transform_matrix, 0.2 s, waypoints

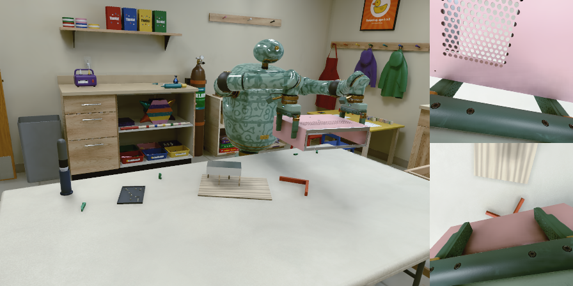R 606 -217 262, 1 0 -100, -99 12 -1, 110. L 645 113 260, 1 0 -100, -99 12 -1, 110. Base. Camera 1630 -1059 600, -85 43 -30, 44 90 4
right matrix: -0.122 -0.993 0.006 0.606 -0.993 0.122 -0.004 -0.217 0.004 -0.006 -1.000 0.262; gripper: 0.110
left matrix: -0.121 -0.993 0.007 0.645 -0.993 0.121 -0.003 0.113 0.002 -0.008 -1.000 0.260; gripper: 0.110
base: 0.000 0.000 0.000

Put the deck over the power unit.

right matrix: -0.115 -0.993 0.011 0.603 -0.993 0.115 -0.003 -0.206 0.002 -0.011 -1.000 0.269
left matrix: -0.123 -0.992 0.007 0.641 -0.992 0.123 -0.011 0.101 0.010 -0.008 -1.000 0.267
base: 0.001 -0.005 -0.020
